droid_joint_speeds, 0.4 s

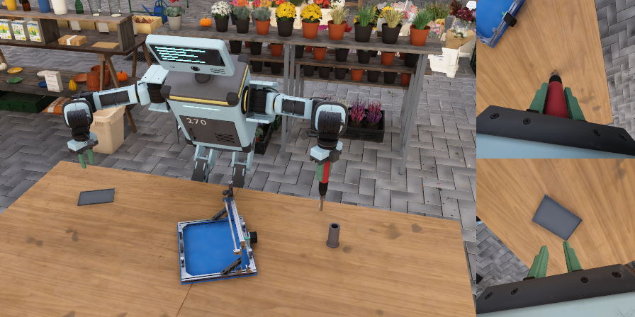R joints 109 64 -66 101 -93 103 -35, 503 -392 160, 0 0 -100, 94 -34 0, 30. L joints 143 63 -92 59 91 -111 53, 525 579 282, -1 -1 -100, -83 55 0, 31. Torso joints 349. Base. Camera 1894 686 1190, -81 -25 -53, -28 96 -2

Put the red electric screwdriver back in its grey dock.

[0.00, 0.00, 0.00, 0.00, 0.00, 0.00, 0.00, 0.73, -0.15, -0.39, -0.01, -1.12, -0.18, 0.16, -0.61, 1.00, 0.000, 0.000, 0.000, 0.000]
